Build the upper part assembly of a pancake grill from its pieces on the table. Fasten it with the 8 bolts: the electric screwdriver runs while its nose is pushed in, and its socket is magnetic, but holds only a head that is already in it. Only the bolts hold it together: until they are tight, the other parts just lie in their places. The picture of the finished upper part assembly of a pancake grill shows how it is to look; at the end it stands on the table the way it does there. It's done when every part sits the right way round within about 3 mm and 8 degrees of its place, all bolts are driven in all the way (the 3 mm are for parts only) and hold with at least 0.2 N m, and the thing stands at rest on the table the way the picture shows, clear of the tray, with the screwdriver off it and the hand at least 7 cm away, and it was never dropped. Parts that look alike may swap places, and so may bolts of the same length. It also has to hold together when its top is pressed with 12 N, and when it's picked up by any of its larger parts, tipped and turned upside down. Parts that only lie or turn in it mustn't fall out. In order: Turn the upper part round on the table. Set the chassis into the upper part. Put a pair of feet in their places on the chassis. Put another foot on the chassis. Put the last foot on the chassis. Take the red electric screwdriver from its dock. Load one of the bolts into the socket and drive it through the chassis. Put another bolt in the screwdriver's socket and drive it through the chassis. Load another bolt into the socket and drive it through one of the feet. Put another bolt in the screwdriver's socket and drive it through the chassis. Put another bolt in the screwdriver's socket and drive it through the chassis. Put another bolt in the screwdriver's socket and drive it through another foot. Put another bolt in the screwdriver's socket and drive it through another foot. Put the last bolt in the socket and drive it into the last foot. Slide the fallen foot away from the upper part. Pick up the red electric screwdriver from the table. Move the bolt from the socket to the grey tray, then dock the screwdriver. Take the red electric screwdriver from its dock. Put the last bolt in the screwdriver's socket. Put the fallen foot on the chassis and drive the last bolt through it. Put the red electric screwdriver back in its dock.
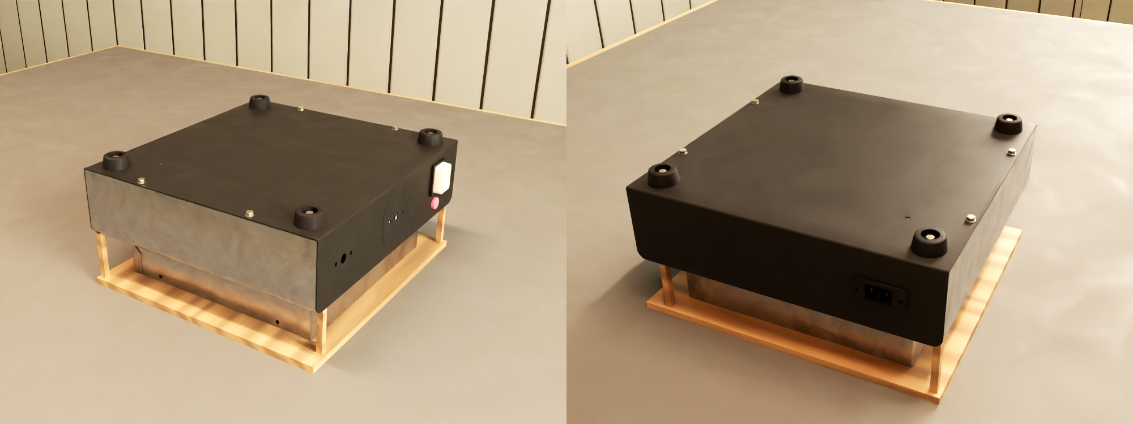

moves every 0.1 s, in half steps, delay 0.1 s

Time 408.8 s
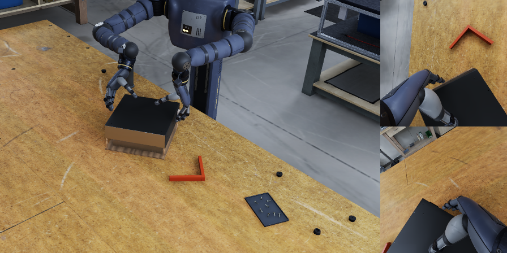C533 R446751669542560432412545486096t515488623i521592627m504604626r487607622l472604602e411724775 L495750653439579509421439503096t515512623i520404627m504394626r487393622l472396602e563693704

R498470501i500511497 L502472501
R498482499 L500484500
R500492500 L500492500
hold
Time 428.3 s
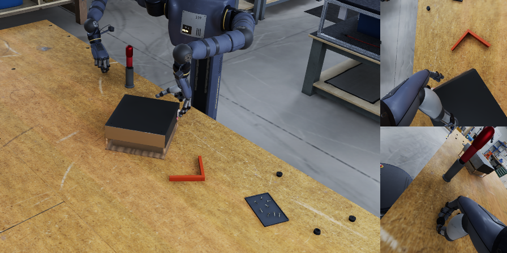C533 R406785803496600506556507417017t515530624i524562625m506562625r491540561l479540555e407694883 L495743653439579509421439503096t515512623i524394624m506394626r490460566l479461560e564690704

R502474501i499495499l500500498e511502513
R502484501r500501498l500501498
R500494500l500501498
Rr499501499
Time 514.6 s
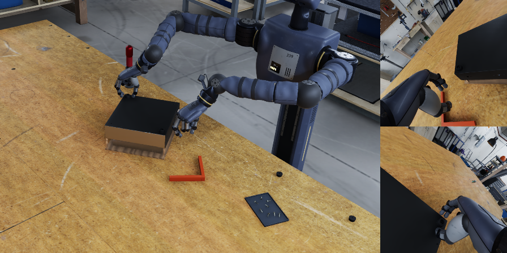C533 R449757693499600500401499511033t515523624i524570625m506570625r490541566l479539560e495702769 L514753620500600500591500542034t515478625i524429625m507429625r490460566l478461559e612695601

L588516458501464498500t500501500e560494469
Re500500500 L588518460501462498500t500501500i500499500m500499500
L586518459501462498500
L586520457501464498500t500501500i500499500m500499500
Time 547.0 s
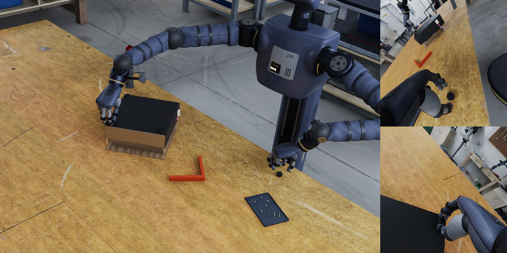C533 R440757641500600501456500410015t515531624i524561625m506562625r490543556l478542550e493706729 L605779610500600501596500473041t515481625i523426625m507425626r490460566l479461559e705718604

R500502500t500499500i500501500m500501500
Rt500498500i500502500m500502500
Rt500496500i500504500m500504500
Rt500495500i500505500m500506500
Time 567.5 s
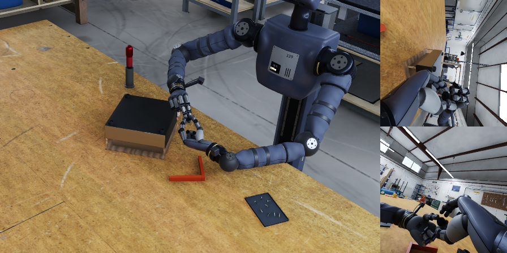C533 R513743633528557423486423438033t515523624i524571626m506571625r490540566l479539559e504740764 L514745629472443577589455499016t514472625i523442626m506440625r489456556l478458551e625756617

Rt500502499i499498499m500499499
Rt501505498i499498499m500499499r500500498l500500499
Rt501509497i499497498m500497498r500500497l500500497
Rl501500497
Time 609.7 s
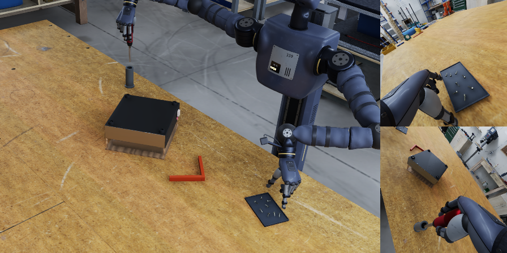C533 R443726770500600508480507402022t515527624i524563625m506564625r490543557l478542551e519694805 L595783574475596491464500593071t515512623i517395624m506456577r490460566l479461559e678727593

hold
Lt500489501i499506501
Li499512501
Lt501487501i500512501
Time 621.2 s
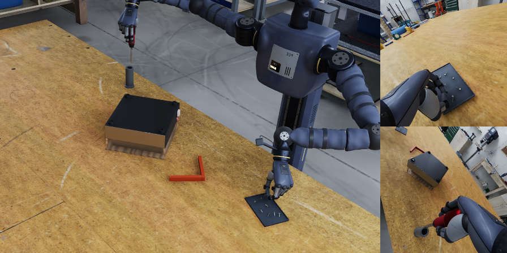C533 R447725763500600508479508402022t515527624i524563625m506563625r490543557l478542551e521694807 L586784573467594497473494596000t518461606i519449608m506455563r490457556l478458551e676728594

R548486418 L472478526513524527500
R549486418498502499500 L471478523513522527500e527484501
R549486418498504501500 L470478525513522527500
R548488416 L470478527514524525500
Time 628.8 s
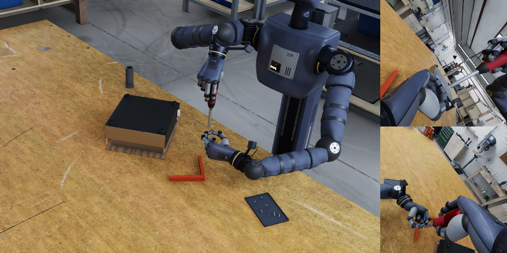C533 R533710615500600504467504406021t515526624i524562625m506563625r490543556l478542551e504693701 L534748618473482595596500528000t519461606i519449608m506455563r490457556l478458551e644756611

hold
Rt502521494
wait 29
Rt501521493
Lt501487492i502512492
Lt502481487i504517487
Lt502481486i504518486
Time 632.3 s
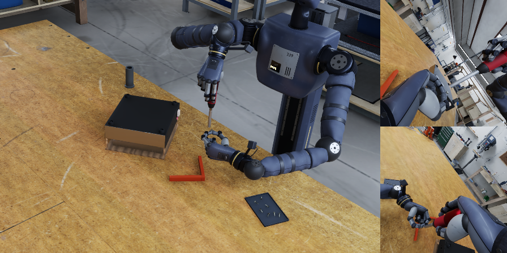C533 R533710615500600504467504406021t515526624i524562625m506563625r490543556l478542551e504693701 L534748618473482595596500528000t519461606i519449608m506455563r490457556l478458551e644756611

hold
Rt502521494
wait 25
R502498501
R506500502
R510502503
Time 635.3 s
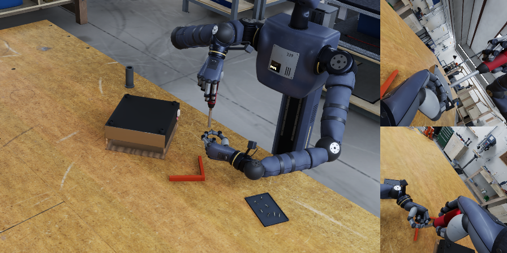C533 R533710615500600504467504406021t515526624i524562625m506563625r490543556l478542551e504693701 L534748618473482595596500528000t518461606i519449608m506455563r490457556l478458551e644756611

R512506503
R512508503
R510508503
R506508502500498500500 L500498500
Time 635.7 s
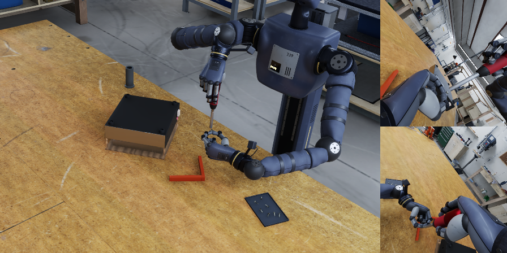C533 R535712616499600504467504406021t515526624i524562625m506563625r490543556l478542551e504694701 L534748618473482595596500528000t518461606i519449608m506455563r490457556l478458551e644756611

R504506499500492500500
R502504501500484500500e496500507
R502502501500476500500
R501500502500470500500
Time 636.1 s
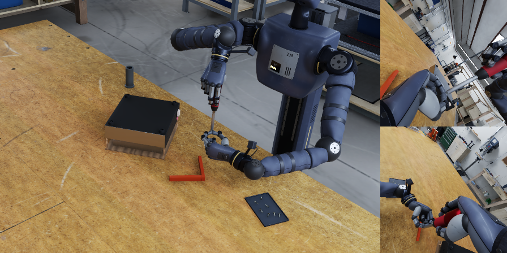C533 R536713616499600504473504404021t515526624i524562625m506563625r490543556l478542551e504695701 L534748618473482595596500528000t518461606i519449608m506455563r490457556l478458551e644756610

R501500502500466500500
R499500502501464498500
R502500501501464498500
R502500501500462500500
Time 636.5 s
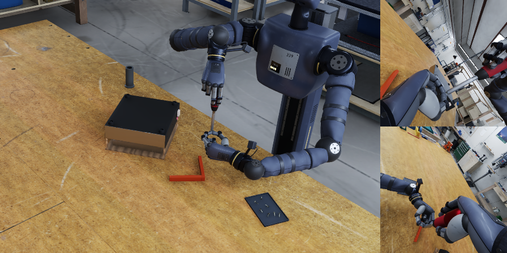C533 R536713616498600504497504400021t515526624i524562625m506563625r490543556l478542551e502697703 L534748618473482595596500528000t518461606i519449608m506455563r490457556l478458551e644756610

R502500501500462500500
R502500501500462500500
R501500502500462500500
R501500502500464500500
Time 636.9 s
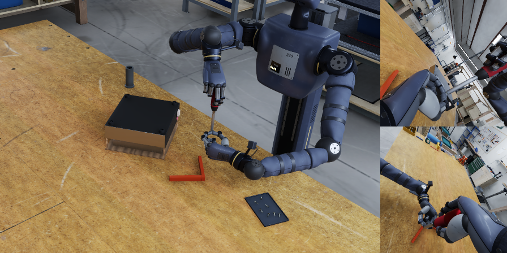C533 R536713616497600504525505403021t515526624i524562625m506563625r490543556l478542551e502699703 L534748618473482595596500528000t518461606i519449608m506455563r490457556l478458551e644756610

R501502502500464500500
R501502502500462500500
R502502501500462500500
R502500501500462500500
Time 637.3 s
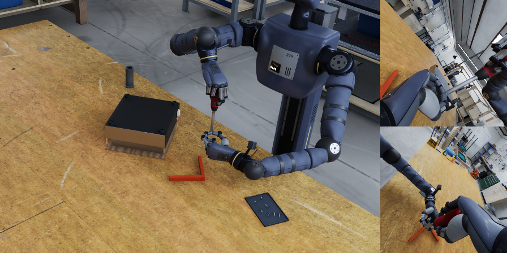C533 R536714616496600503550505414021t515526624i524562625m506563625r490543556l478542551e503701701 L534748618473482595596500528000t518461606i519449608m506455563r490457556l478458551e644756610

R502500501500462500500
R501498502501466498500
R501498502501470498500e508494488
R501498502500474500500
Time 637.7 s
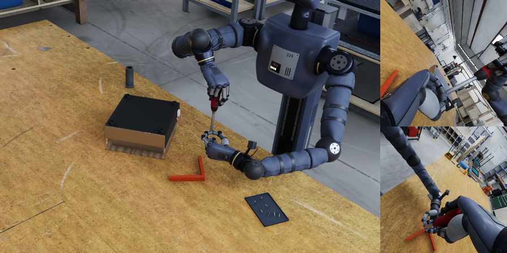C533 R536714616495600502572505431021t515526624i524562625m506563625r490543556l478542551e506701698 L534748618473482595596500528000t518461606i519449608m506455563r490457556l478458551e644756610

R501498502500482500500
R502498501500490500500
R500498500
hold
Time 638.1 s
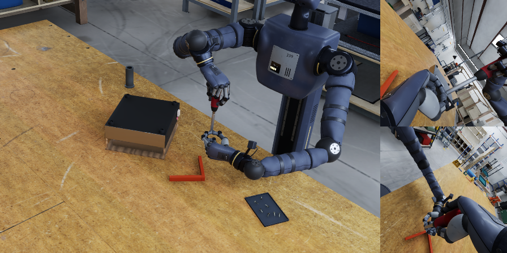C533 R536714617495600501581504442021t515526624i524562625m506563625r490543556l478542551e507701696 L534748618473482595596500528000t518461606i519449608m506455563r490457556l478458551e644756610

hold
Rt503522493
hold
hold
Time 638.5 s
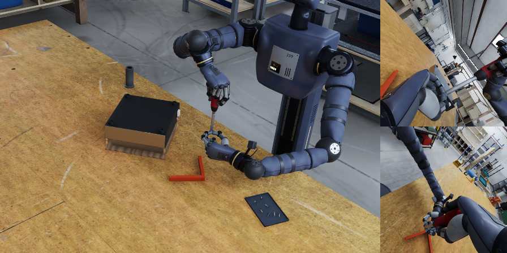C533 R536714616495600501581505442021t515526624i524562625m506563625r490543556l478542551e507701696 L534748618473482595596500528000t518461606i519449608m506455563r490457556l478458551e644756610

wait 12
Rt502521494
hold
hold
hold
Ri498490497
hold
hold
hold
hold
hold
hold
hold
hold
hold
hold
hold
Rt501521493
hold
Lt502483488i503515489
Lt501492496i502507496
Lt500501500i500499500
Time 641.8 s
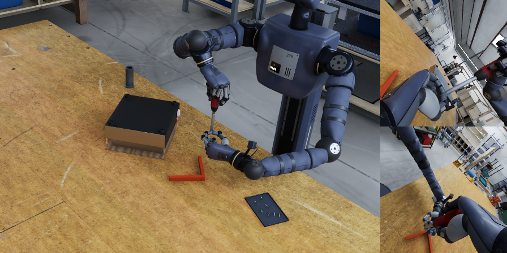C533 R536714616495600501581505442021t515526624i524563625m506563625r490543556l478542551e507701696 L534748618473482595596500528000t518461606i519449608m506455563r490457556l478458551e644756610

Lt500502500i498498500
R499500502i498489496 Lt501504500i496497500
Lt500505500i498496500
Li499493500m500501504r500500503l500500502
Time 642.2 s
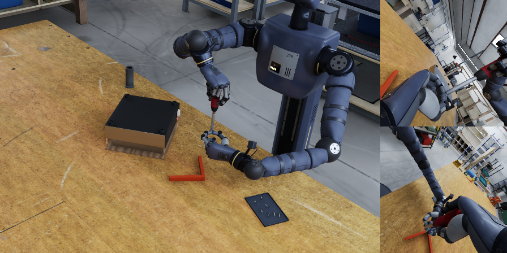C533 R536714617495600501581505442021t515526624i524562625m506563625r490543556l478542551e507701696 L534748618473482595596500528000t518462607i519447608m506455563r490457556l478458551e644756610

Lm500502507r500501504l500501503
Lm500502507r500502507l501503504
Lm500500506l501502505
Lm500500505r500500504l500500503
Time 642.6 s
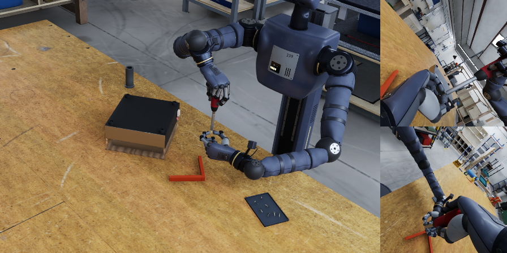C533 R536714617495600501581505442021t515526624i524562625m506563625r490543556l478542551e507701696 L534748618473482595596500528002t518466606i518441608m506457569r490459560l478460554e644756610

Lm500500502r500500502l500500503
R502494501 Lm500500502r500500502
R502488501 L502502499r500501502l500501502
R501480502 L504502495
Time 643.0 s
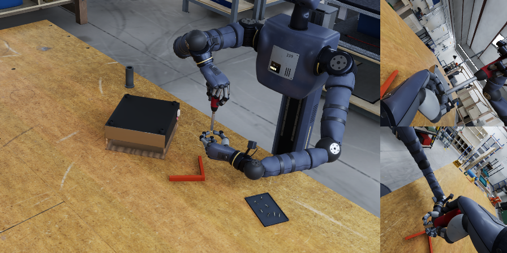C533 R536714617495600501581505442021t515526624i524562625m506563625r490543556l478542551e507700696 L534748618473482595596500528003t518466607i518440608m506457573r490459564l479461558e644756610

R495476511 L507502483l500500501
R488476522 L509504474498500499500
R475484539500502500500 L517508461492500498500
R464494556500504500500 L523512453488500497500
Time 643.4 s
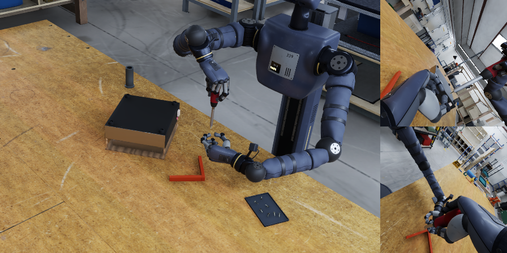C533 R535710619495600501581505442021t515526624i524562625m506563625r490543556l478542551e506699697 L536749614473483595596500528003t518466607i518440608m506457574r490460566l479461559e644756610

R453504572500506500500 L531518448481498493500
R446510583500506500500e461520581 L536520452474498491500
R445514588501506498500 L540522453468498489500
R446520589502506499500 L540522451466498487500
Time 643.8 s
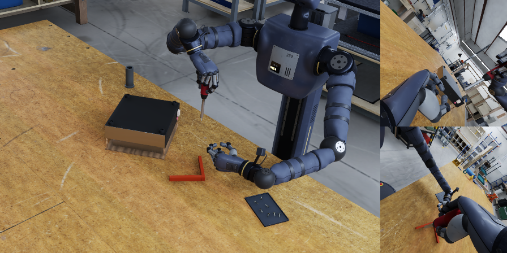C533 R525710633495600501579505439021t515526624i524562625m506563625r490543556l478542551e499702711 L542753604471497596596499529003t518466607i518440608m506457574r490460566l479461560e647751605

R447520587502506501500 L539522450464498486500
R446514583500506500500 L539522449464498488500
R448514585501506498500e486510589 L540524451464498488500e534468474
R447514587 L542526451462498487500
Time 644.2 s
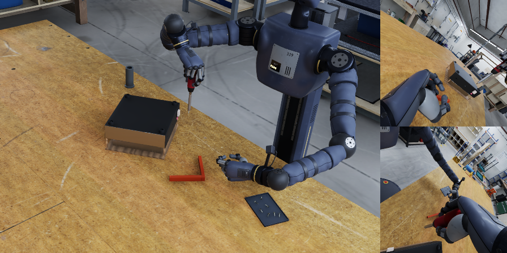C533 R514714651496600501576504435021t515526624i524562625m506563625r490543556l478542551e493707730 L550759593471524592595498531003t518466607i518440608m506457574r490460566l479461560e653744600

R448514585502504501500 L542524451462496487500
R446516583500506500500 L542524451464496488500
R448518583500506500500 L542526451464498486500
R451516582500506500500 L540526451464498486500
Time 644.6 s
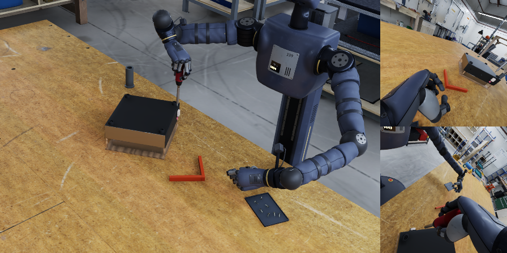C533 R502718670496600501573504432021t515526624i524562625m506563625r490543556l478542551e492709749 L559766582472551581594498534003t518466607i518440608m506457574r490460566l479461560e661738596

R455514573502506501500 L540524451464498488500
R463514558 L540524451464498488500
R474508541500502500500i498490497 L540526451464496488500
R485504525500502500500 L539526449464496486500
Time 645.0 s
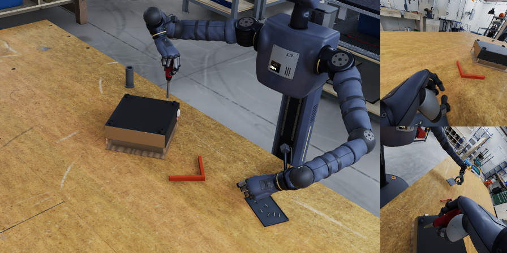C533 R492722685496600502571504429021t515526624i524562625m506563625r490543556l478542551e495710765 L568772571477573564593498536003t518466607i518440608m506457574r490460566l479461560e666734594

R493500511e503492511 L540526451464498486500e526478495
Rt502521494 L542526453464498488500
L538524459466498489500
L530522465472498490500
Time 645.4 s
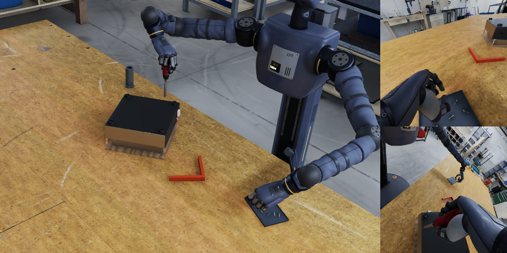C533 R490723688496600502570504429022t515526624i524563625m506563625r490543556l478542551e496709768 L577779559484589542592499539003t518466607i518440608m506457574r490460566l479461560e672730594

R499498502 L522514473479498492500
L515510483485498494500
L508504492
L503502497
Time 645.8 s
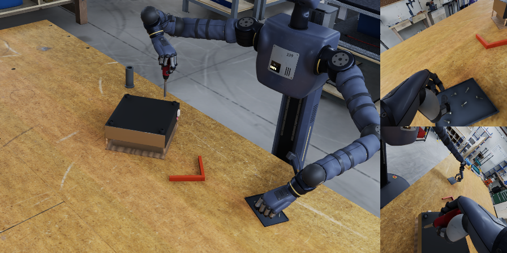C533 R490723689496600502570504429022t515526624i524563625m506563625r490543556l478542551e496709768 L583782553489596527592499540003t518466607i518440608m506457574r490460566l479461560e675729594

hold
hold
hold
hold
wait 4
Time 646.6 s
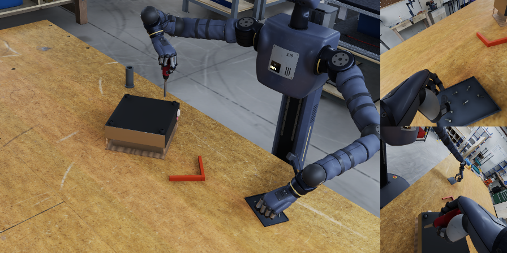C533 R490723689496600502570504429022t515526624i524563625m506563625r490543556l478542551e496709768 L583783552489596526592499540003t518466607i518440608m506457574r490460566l479461560e675729594

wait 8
Rt501521493
hold
Rt501521494
hold
hold
hold
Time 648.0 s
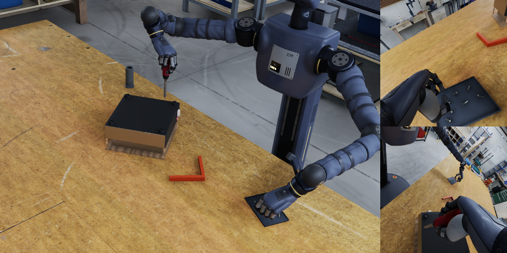C533 R490723689496600502570504429022t515526624i524563625m506563625r490543556l478542551e496709768 L583783552489596526592499540003t518466607i518440608m506457574r490460566l479461560e675729594

hold
hold
hold
hold
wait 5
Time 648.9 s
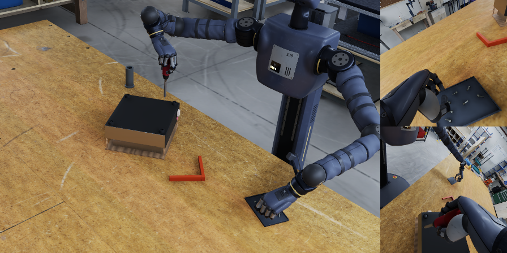C533 R490723689496600502570504429022t515526624i524563625m506563625r490543556l478542551e496709768 L583783552489596526592499540003t518466607i518440608m506457574r490460566l479461560e675729594

hold
R502500501
R502504501
R502508501
R502510501
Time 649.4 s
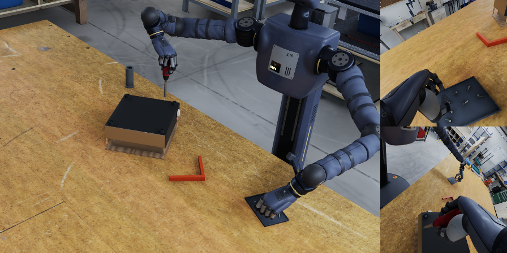C533 R490724689496600502570504429022t515526624i524563625m506563625r490543556l478542551e496709769 L583783552489596526592499540003t518466607i518440608m506457574r490460566l479461560e675729594

R500510500
R500508500
R500506500
hold
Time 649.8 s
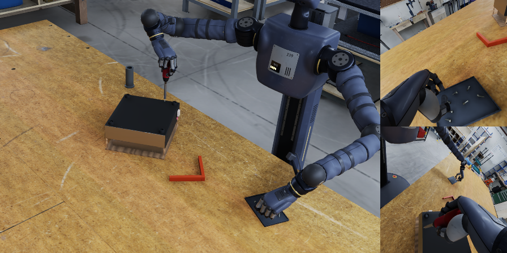C533 R490725689496600502570504429021t515526624i524562625m506563625r490543556l478542551e496709769 L583783552489596526592499540003t518466607i518440608m506457574r490460566l479461560e675729594

R500506500
hold
R500506500
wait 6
R500500500
R500494500
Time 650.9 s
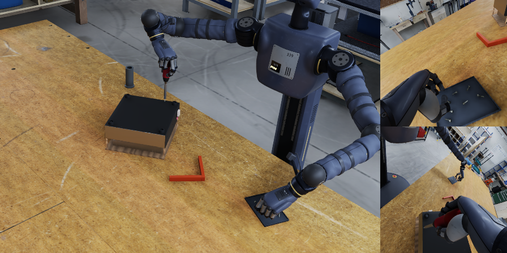C533 R490726689496600502570504429021t515526624i524562625m506563625r490543556l478542551e496709769 L583783552489596526592499540003t518466607i518440608m506457574r490460566l479461560e675729594

R500494500
hold
R499498502
hold
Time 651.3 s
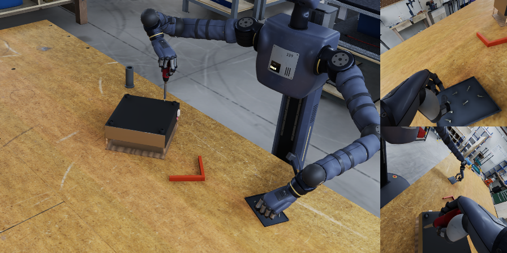C533 R490725689496600502570504429022t515526624i524562625m506563625r490543556l478542551e496709769 L583783552489596526592499540003t518466607i518440608m506457574r490460566l479461560e675729594

R499500502
R500502500
R502504501
hold
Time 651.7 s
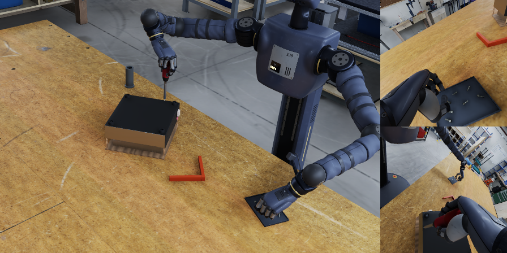C533 R490725689496600502570504429022t515526624i524562625m506563625r490543556l478542551e496709769 L583783552489596526592499540003t518466607i518440608m506457574r490460566l479461560e675729594

R500504500
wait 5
R500500500i499490497
R500496500
R500496500
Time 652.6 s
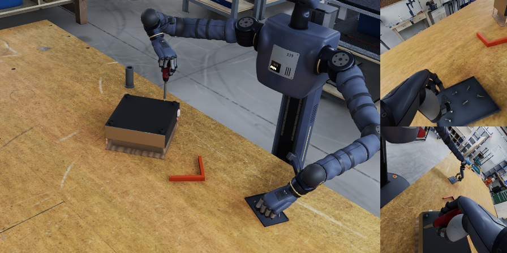C533 R490725689496600502570504429021t515526624i524562625m506563625r490543556l478542551e496709769 L583783552489596526592499540003t518466607i518440608m506457574r490460566l479461560e675729594

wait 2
R502498501
R502500501
R502502501
R500502500
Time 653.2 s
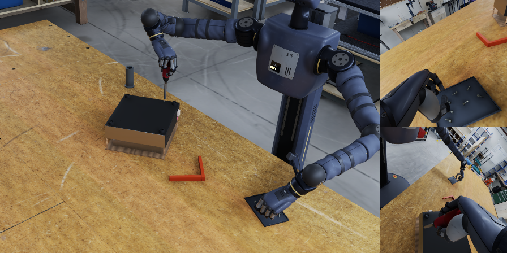C533 R490725689496600502570504429021t515526624i524562625m506563625r490543556l478542551e496709769 L583783552489596526592499540003t518466607i518440608m506457574r490460566l479461560e675729594

R500502500
hold
hold
hold
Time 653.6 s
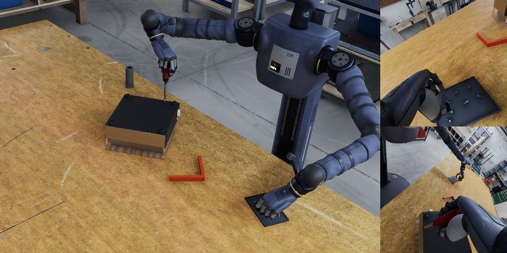C533 R490726689496600502570504429021t515526624i524562625m506563625r490543556l478542551e496710770 L583783552489596526592499540003t518466607i518440608m506457574r490460566l479461560e675729594

Rt502522494
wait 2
Rt502521493
hold
R502500501
R502502501
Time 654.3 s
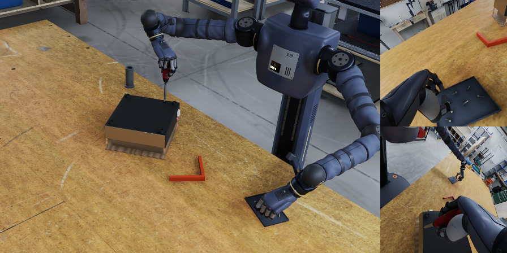C533 R490726689496600502570504429021t515526624i525562625m506563625r490543556l478542551e496710770 L583783552489596526592499540003t518466607i518440608m506457574r490460566l479461560e675729594

R500504500
R500504500
hold
R502502501
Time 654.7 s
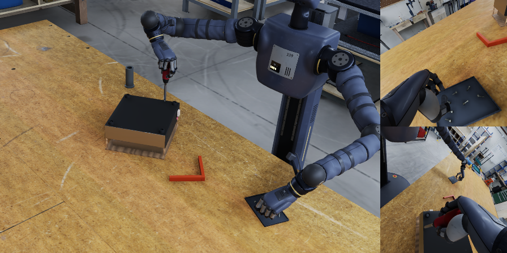C533 R490727689496600502570504429021t515526624i525562625m506563625r490543556l478542551e496710770 L583783552489596526592499540003t518466607i518440608m506457574r490460566l479461560e675729594

hold
hold
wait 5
R501502502
R504502507
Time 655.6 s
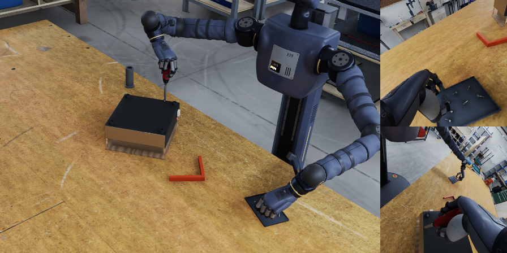C533 R490727689496600502570504429021t515526624i524562625m506563625r490543556l478542551e497710770 L583783552489596526592499540003t518466607i518440608m506457574r490460566l479461560e675729594

R501502504501500498500
R491502495
R496502493
R509502498
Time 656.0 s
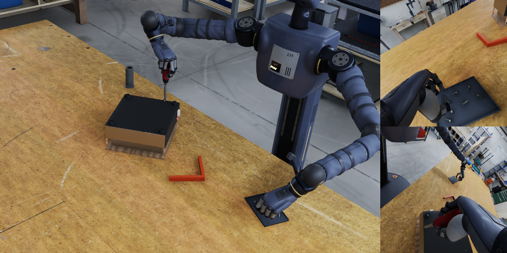C533 R490727689497600502570504429021t515526624i525562625m506563625r490543556l478542551e497710770 L583783552489596526592499540003t518466607i518440608m506457574r490460566l479461560e675729594

R507502504m499491496
R494502507
R491502504t503522493
R497502497
